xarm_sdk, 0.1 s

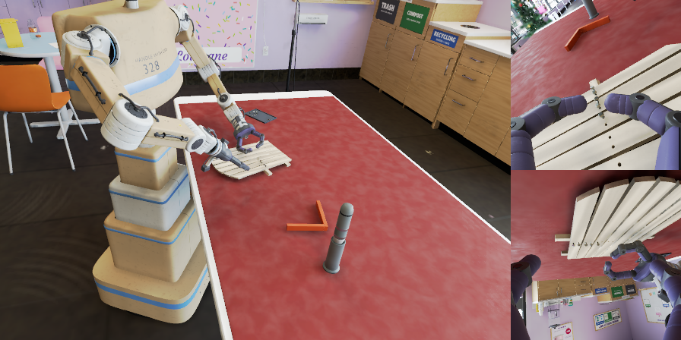R 392 -58 107, 24 72 -65, -87 45 19, 110, tips 0 -64 146, 0 63 147. L 431 101 62, 63 -73 -25, -75 -51 -41, 15, tips 0 16 130, 0 -16 131. Base. Camera 693 -1058 758, -18 81 -56, 97 25 6
right.set_servo_cartesian([392.1, -57.7, 106.6, 164.0, 47.7, -129.4])
right.set_gripper_position(741)
right.move_thumb(0.0, -63.6, 146.1)
right.move_index(0.0, 62.9, 146.6)
left.set_servo_cartesian([431.4, 101.2, 61.6, -121.9, -61.3, -110.3])
left.set_gripper_position(102)
left.move_thumb(0.0, 16.0, 130.5)
left.move_index(0.0, -15.7, 130.7)
base.move(0.0, 0.0, 0.0)

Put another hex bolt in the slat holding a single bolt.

right.set_servo_cartesian([391.9, -58.0, 106.5, 164.1, 47.7, -129.4])
right.move_thumb(0.0, -64.0, 145.9)
right.move_index(0.0, 62.6, 146.5)
left.set_servo_cartesian([428.5, 102.5, 74.4, -115.3, -42.8, -125.9])
left.set_gripper_position(94)
left.move_thumb(0.0, 15.7, 129.5)
left.move_index(0.0, -15.5, 130.8)
base.move(-0.1, 0.2, 0.0)
